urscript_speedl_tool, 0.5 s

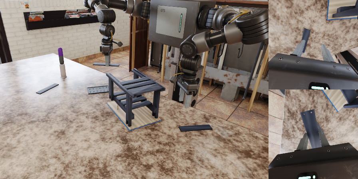R -156 425 1234, 0 100 0, -8 0 -100, 37. L 261 487 867, 0 100 0, -21 0 98, 56. Base. Camera 624, 1 44 90, 100 -3 0

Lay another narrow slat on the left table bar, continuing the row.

speedl(in_tool([0.146, 0.173, -0.061, 0.00, 0.00, -0.59]), a=5) # right
rq_move(193) # right
speedl(in_tool([-0.085, -0.071, 0.102, 0.00, 0.01, 0.11]), a=5) # left
rq_move(126) # left
set_base([0.000, 0.000, 0.000])
